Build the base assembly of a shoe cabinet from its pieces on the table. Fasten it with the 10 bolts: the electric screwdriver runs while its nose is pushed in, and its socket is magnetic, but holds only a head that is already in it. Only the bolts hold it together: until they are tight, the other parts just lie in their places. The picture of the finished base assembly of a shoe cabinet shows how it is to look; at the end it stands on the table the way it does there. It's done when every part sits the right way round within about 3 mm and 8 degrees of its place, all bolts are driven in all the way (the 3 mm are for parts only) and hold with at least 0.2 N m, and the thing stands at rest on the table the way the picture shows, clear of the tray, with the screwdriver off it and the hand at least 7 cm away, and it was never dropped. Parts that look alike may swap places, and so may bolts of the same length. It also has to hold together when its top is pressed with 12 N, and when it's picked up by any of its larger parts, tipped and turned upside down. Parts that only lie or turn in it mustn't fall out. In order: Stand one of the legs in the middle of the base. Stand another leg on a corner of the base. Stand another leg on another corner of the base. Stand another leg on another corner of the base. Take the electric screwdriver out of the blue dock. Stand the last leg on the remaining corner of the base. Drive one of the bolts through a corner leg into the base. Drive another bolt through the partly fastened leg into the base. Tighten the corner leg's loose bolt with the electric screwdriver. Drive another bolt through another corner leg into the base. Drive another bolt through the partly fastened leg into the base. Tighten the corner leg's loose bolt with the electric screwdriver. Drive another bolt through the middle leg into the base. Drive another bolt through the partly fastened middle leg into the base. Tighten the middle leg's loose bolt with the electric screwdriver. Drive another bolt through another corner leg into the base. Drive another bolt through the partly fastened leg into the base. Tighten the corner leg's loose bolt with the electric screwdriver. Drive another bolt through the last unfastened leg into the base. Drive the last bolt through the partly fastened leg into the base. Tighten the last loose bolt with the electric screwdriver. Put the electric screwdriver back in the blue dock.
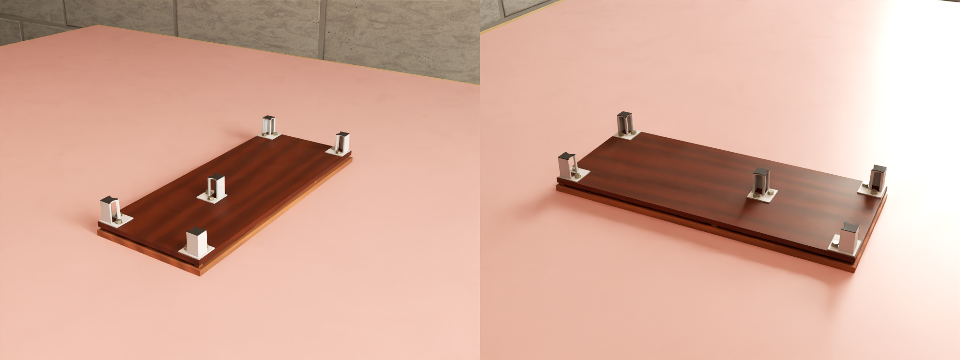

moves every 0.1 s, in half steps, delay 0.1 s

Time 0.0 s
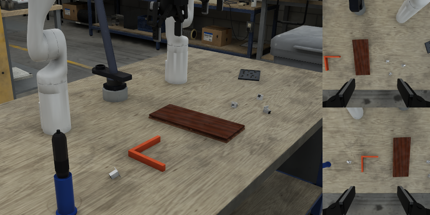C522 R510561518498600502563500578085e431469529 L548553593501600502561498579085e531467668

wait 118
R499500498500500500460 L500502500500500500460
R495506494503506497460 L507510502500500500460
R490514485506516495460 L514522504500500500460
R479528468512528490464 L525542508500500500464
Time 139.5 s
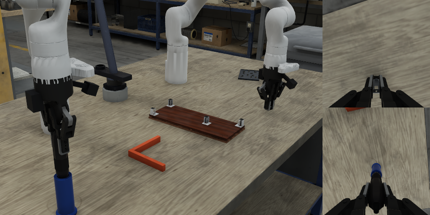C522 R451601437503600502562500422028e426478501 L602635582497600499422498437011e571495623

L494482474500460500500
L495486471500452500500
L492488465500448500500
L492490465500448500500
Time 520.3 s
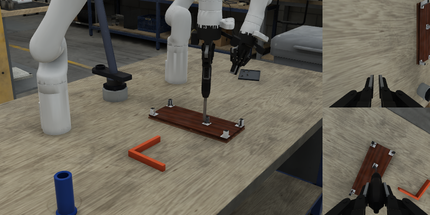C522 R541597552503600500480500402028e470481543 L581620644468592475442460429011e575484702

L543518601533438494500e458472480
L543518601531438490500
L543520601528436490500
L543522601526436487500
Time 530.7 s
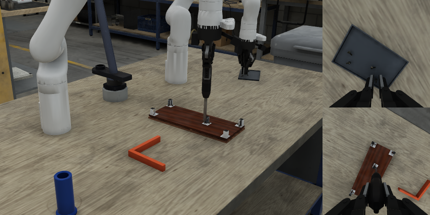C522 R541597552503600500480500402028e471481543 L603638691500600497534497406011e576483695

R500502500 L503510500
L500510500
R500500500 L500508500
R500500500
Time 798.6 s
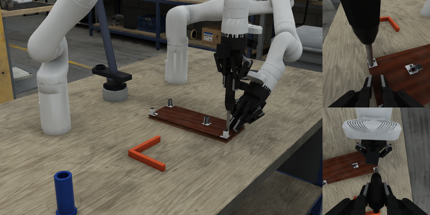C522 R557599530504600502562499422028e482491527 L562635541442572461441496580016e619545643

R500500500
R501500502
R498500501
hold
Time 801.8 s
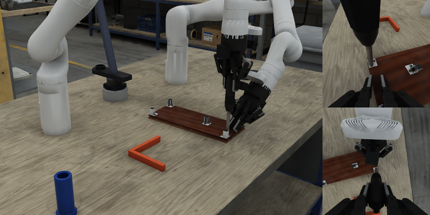C522 R557600530503600501562499422028e482491527 L562635541442572461441496580016e619545643

hold
R500510500
hold
R500510500
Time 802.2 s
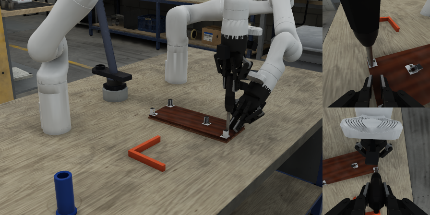C522 R557600530503600501562499422028e482491527 L562635541442572461441496580016e619545643

hold
R500512500
hold
hold
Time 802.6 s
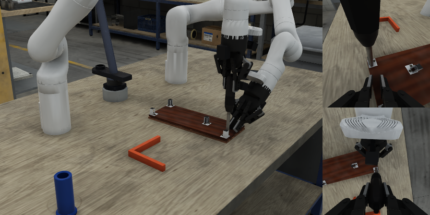C522 R557600530503600502562499422028e482491527 L562635541442572461441496580016e619545643

hold
hold
R500512500
hold
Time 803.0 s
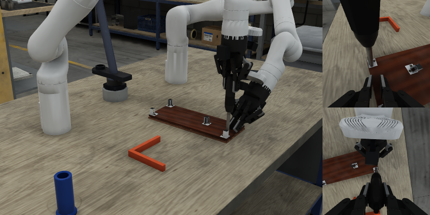C522 R557600530503600502562499422028e482491527 L562635541442572461441496580016e619545643

hold
hold
hold
hold
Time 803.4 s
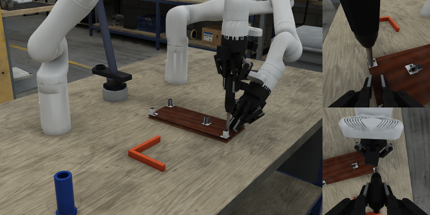C522 R557600530503600502562499422028e482491527 L562635541442572461441496580016e619545643

hold
hold
hold
hold
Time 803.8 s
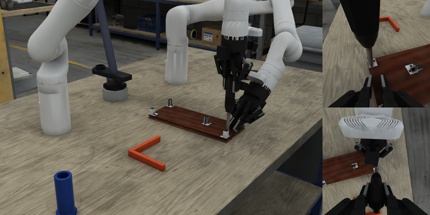C522 R557600530503600502562499422028e482491527 L562635541442572461441496580016e619545643

hold
hold
hold
hold
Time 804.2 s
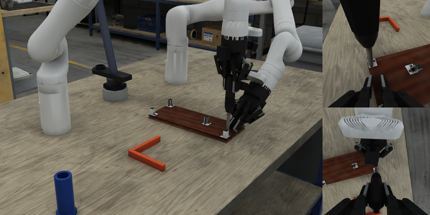C522 R557600530503600502563499422028e482491527 L562635541442572461441496580016e619545643

hold
hold
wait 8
R500506500
R500498500
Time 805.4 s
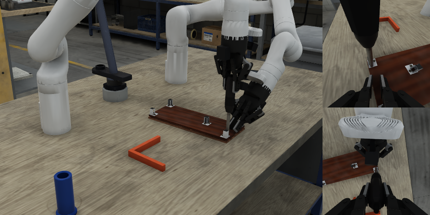C522 R557600530503600502562499422028e482491527 L562635541442572461441496580016e619545643

R500490500
R500488500
R501486502
R505484503
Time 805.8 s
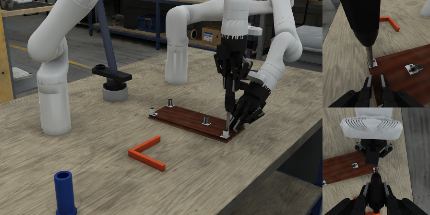C522 R557599530504600502562499422028e482491527 L562635540442572461441496580016e619545643

R501488507
R492498512
R483500511
R480498504
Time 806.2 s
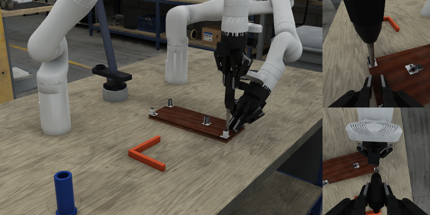C522 R556598532504600502562499422028e480489528 L562635540442572461441496580016e619545643

R481498492
R490498485
R497498487
R499498493
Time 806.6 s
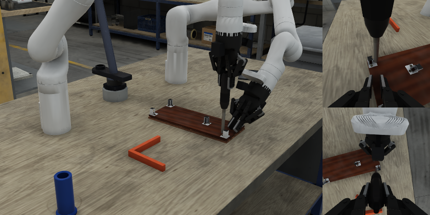C522 R553598530504600502562499422028e478488527 L562635540442572461441496580016e619545643

hold
R500498500
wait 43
R499500498
R500502497
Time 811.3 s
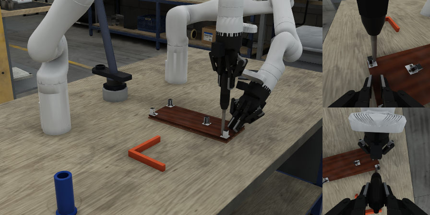C522 R553598530504600502562499422028e478488527 L562635540442572461441496580016e619545643

R500504497
hold
R500502500
hold
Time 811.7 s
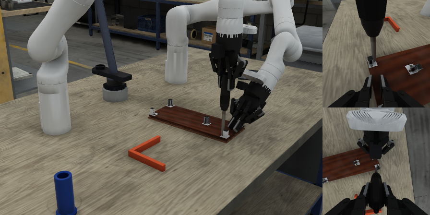C522 R553599529504600502562499422028e479488527 L562635540442572461441496580016e619545643

R498500501
R498500501
hold
R499500498
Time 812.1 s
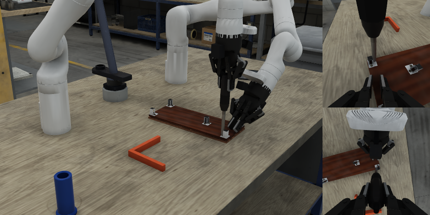C522 R553599529504600502562499422028e478488527 L562635540442572461441496580016e619545643

R502500499
hold
R504500502
R501500504
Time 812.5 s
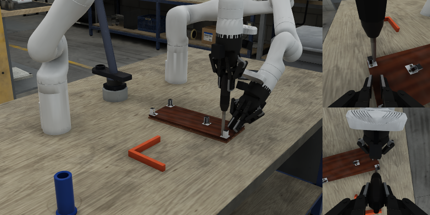C522 R553599529503600502562499422028e479489526 L562635540442572461441496580016e619545643

R498498504
R496496501
R497496497
R499496496
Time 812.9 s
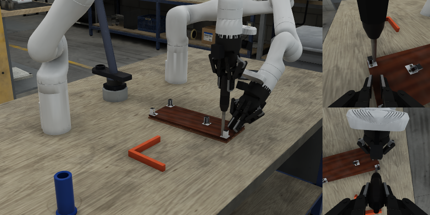C522 R553599530504600501562498422028e478488527 L562635540442572461441496580016e619545643

R500498497
R503498500
R501502502
R501506502
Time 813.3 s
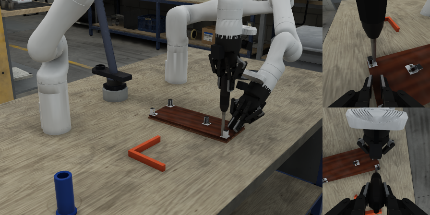C522 R553599529503600502562499422028e479489527 L562635540442572461441496580016e619545643

R500508500
hold
R500510500
hold
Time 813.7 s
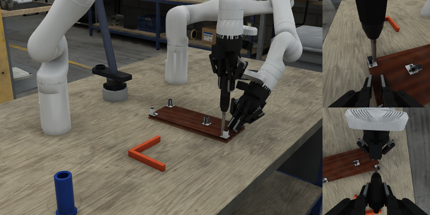C522 R553600529503600502562499422028e479489527 L562635540442572461441496580016e619545643

R500510500
hold
R500510500
hold
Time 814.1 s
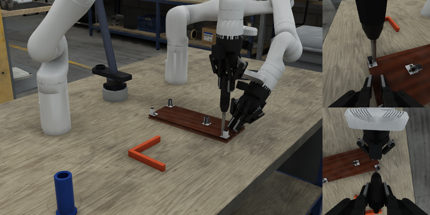C522 R554600529503600502562499422028e479489527 L562635540442572461441496580016e619545643

R500512500
hold
hold
hold
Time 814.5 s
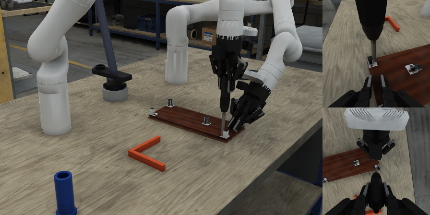C522 R554600529503600502562499422028e479489527 L562635540442572461441496580016e619545643

R498512501
hold
hold
R500512500
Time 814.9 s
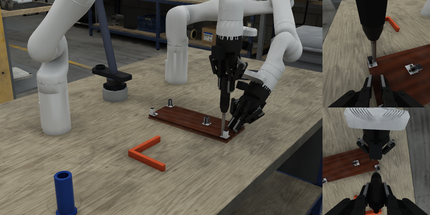C522 R553600529503600501562499422028e479489527 L562635540442572461441496580016e619545643

hold
hold
hold
hold
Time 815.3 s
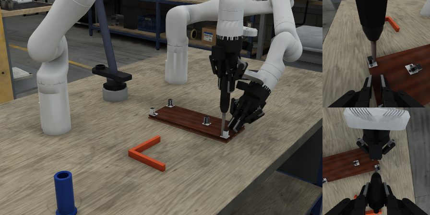C522 R554600529503600501562499422028e479489527 L562635540442572461441496580016e619545643

hold
hold
hold
hold
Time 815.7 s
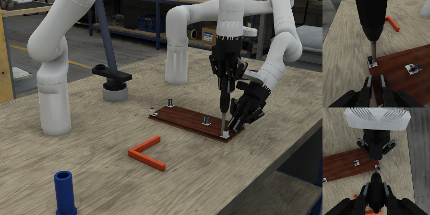C522 R554600529503600502563499422028e479489527 L562635540442572461441496580016e619545643

hold
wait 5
R500506500
R500500500
R500490500
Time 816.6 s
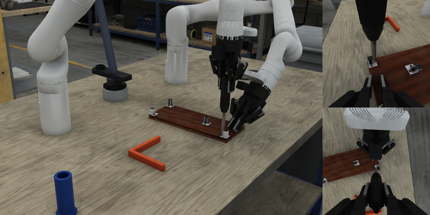C522 R554600529503600502562499422028e479489527 L562635540442572461441496580016e619545643

R498478501
R497464503
R497452505
R494472505
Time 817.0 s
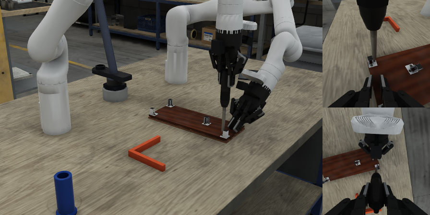C522 R553594530504600502562499422028e477487527 L562635540442572461441496580016e619545643

R497488503
hold
hold
hold
